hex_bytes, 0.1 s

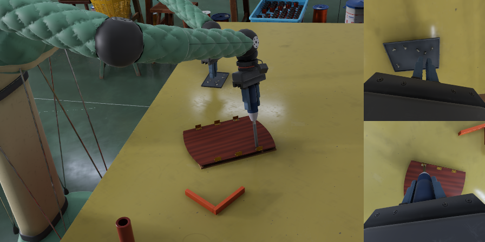R 172 721 1203, 8 97 -25, -76 -10 -64, 36. L 68 851 1711, 0 100 0, -62 0 -78, 9. Camera 1655, -5 54 84, 100 9 0

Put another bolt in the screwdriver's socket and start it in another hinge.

86C80E80183375C7FAFFF80180885F800800801E97
